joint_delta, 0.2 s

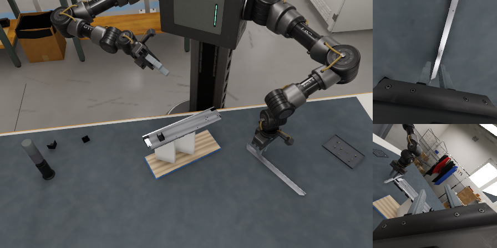R joints 71 46 -90 137 8 -25 10, 455 -11 345, 42 91 0, 45 -21 87, 48. L joints 94 57 -119 109 -65 -6 22, 443 412 46, 0 0 -100, 89 -46 0, 21. Torso joints 707. Base. Camera 1206 389 1099, -57 -23 -78, -38 92 1

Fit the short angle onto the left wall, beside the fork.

R500500500500500501500500 L484488503517505485526500 B500500500
